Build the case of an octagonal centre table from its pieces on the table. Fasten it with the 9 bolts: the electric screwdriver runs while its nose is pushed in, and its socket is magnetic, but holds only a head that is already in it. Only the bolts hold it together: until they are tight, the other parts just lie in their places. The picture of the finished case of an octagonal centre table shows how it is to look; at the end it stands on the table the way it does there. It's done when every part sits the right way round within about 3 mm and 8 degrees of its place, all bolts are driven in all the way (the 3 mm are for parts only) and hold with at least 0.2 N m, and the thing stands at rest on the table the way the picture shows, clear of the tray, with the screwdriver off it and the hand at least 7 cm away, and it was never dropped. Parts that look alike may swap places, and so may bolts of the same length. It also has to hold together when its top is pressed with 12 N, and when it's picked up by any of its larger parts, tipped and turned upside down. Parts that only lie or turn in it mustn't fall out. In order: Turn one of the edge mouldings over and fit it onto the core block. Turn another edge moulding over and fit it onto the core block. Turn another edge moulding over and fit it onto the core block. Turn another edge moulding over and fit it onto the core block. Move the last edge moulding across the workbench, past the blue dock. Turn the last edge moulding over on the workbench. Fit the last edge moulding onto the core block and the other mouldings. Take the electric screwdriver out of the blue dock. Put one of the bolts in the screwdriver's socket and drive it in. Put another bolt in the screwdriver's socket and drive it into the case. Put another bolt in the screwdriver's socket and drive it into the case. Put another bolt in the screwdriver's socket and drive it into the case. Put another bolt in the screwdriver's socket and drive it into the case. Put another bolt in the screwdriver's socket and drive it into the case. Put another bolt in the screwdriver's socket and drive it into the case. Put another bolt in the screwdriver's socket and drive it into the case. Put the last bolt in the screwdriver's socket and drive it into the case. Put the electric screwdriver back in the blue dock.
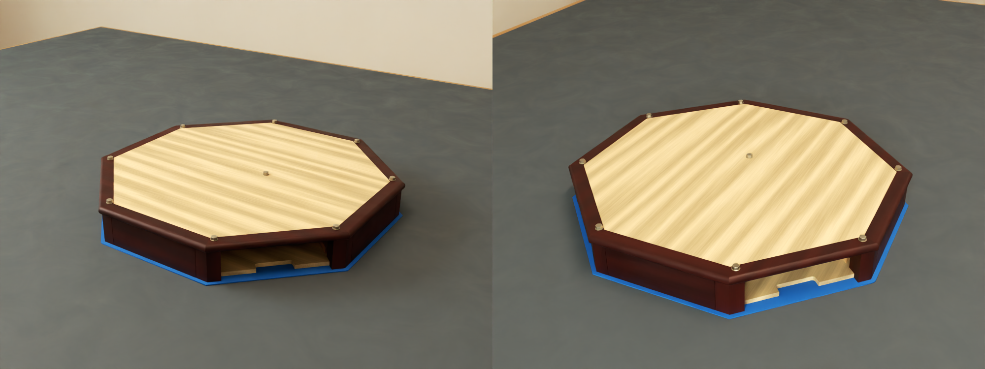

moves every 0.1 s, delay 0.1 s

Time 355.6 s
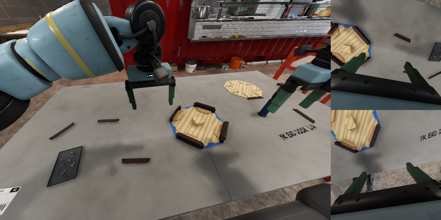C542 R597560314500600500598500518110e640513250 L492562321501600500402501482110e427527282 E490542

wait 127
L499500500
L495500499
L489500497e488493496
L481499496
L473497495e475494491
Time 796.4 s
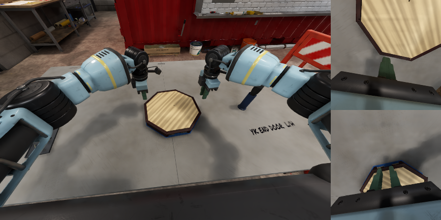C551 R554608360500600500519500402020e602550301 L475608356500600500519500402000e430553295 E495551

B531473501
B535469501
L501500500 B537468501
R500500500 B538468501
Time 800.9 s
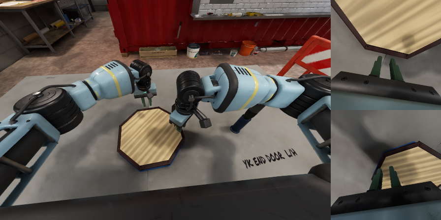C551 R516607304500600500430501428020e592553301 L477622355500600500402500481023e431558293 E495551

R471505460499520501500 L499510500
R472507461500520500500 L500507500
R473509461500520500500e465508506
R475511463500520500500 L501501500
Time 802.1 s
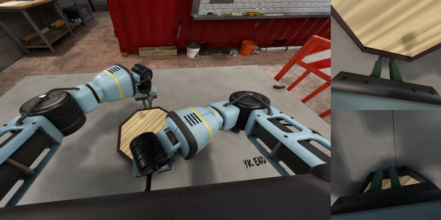C551 R492623270500600500402500481020e563568302 L477625355500600500402500481019e432560292 E495551

R500507501
R500504500
hold
R500500500
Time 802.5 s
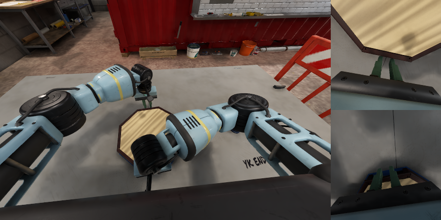C551 R492625271500600500402500481020e563570302 L477625355500600500402500481019e432560292 E495551

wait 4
R500500501 L500500499
R500500502 L500500498
R499500503 L500500497
R499500504 L500500497
R499500503 L500501497
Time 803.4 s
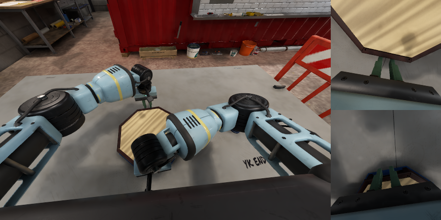C551 R492625272500600500402500481020e563569302 L477625354500600500402500481019e431560292 E495551

R499500503 L500501497
R499500503 L500500497
R499499503
hold
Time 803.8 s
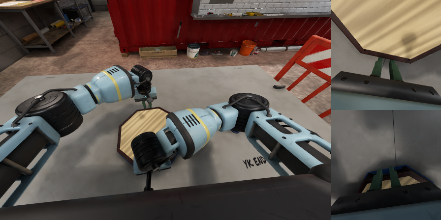C551 R492625272500600499402500481020e563569302 L477625353500600500402500481019e430560292 E495551

hold
hold
hold
hold
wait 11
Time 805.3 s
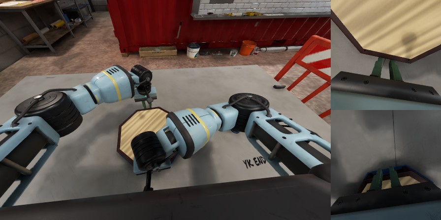C551 R492625272501600499402500481020e563569302 L477625353500600501402500481019e430560292 E495551

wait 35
R500498501 L501498500
R500496499 L500496501
R502490497501499500500 L496492502500498500500
R505483495501496500500 L490489500500495500500
R509475496500493500500 L483487495500490500500
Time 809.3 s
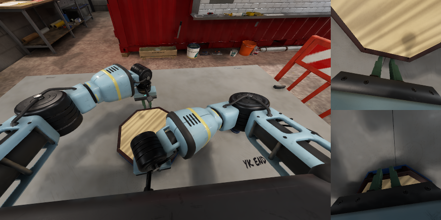C551 R493622271500600500402500480020e563567302 L476623353500600500402500479019e428558292 E495551

R512468499500490500500e510478505 L477488490500486500500
R516463504500486500500 L470490483500481500500
R520462509500483500500 L466492476500477500500
R526463512500481500500 L462498470499475500500
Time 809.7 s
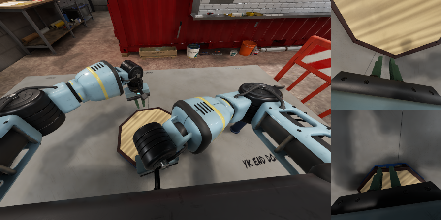C551 R499608272500600500407500462020e570557305 L464618348500600501410500456019e411557288 E495551

R530464515500481499500 L462501469499474500500
R533467517500480499500 L466506471499476500500
R535470519500480500500 L472510476499480500500
R536473520500480500500 L480512482500485500500
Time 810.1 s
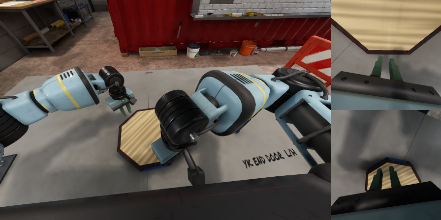C551 R512592279500600501423500437020e587548303 L449620335500600500432500426019e394559279 E495551

R537476521500480499500e543484486 L487512486500490500500
R538480522500480499500e545478482 L494511491499494500500
R539482524500480500500 L499509496
R540484524500479500500 L501506498
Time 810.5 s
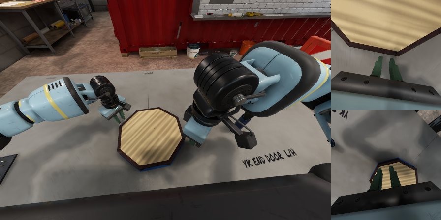C551 R529582288500600500445500416020e607541295 L444624330500600499443500418019e390561275 E495551

R540485523500479499500e536496476 L501502500
R541487523500480499500
R542488524500480500500
R543491523500480499500
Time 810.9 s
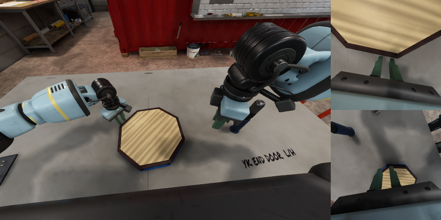C551 R547577299499600500474500403020e623542284 L444627330500600499443500418019e390562275 E495551

R542492523501480499500
R542495523501479500500
R543496522500479500500
R543497523500480499500
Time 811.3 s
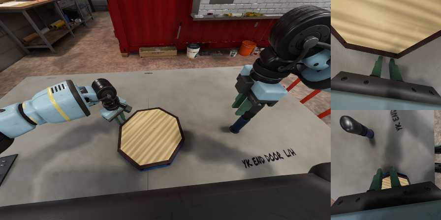C551 R566574309499600500505500400020e632543274 L444627330500600499443499418019e390562275 E495551

R541498524500482499500
R534498520500485500500
R525499515501487500500
R517500510501491499500
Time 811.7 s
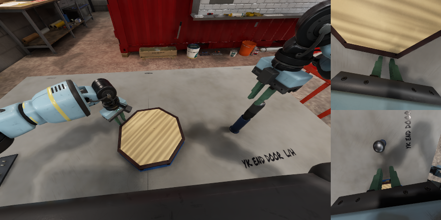C551 R583573318499600499530500405020e636544268 L444627330500600499443499418019e390562275 E495551

R511500506500495499500
R505500503
R501500501500499500500
R500500500
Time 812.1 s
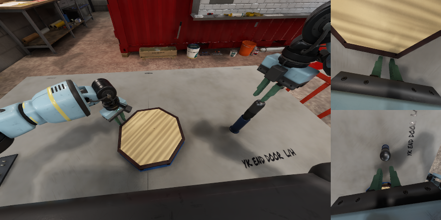C551 R587573321500600499537499407020e636544268 L444627330500600499443499418019e390562275 E495551

hold
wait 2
L501500500
hold
L501500499
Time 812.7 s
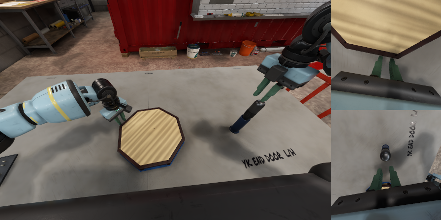C551 R587573321500600499537500407020e636544268 L444627330500600499443499418019e390562275 E495551

L502500498
L502500498
L502500498
L503500498
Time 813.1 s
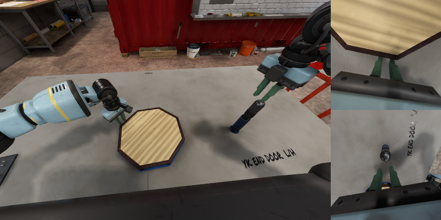C551 R587573321500600499537500407020e636544268 L445627329500600499443500418019e390562275 E495551

L503500498
L503500499500500500500
L503501498
hold
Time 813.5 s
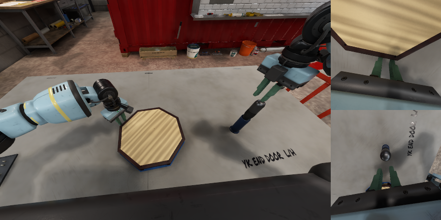C551 R587573321500600499537500407020e636544268 L446627329499600500444500417019e391562276 E495551

L500500500500500500500
hold
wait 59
E496499
E476492
